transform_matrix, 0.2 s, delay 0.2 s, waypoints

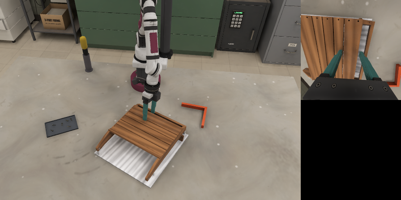R 328 64 90, 13 -7 -99, -88 44 -15, 56. Camera 1177 185 997, -72 -10 -69, -13 99 0
matrix: -0.447 -0.884 0.135 0.328 -0.895 0.442 -0.065 0.064 -0.002 -0.150 -0.989 0.090; gripper: 0.056

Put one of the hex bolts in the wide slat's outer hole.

matrix: -0.438 -0.888 0.137 0.329 -0.899 0.433 -0.067 0.047 0.000 -0.153 -0.988 0.123; gripper: 0.018
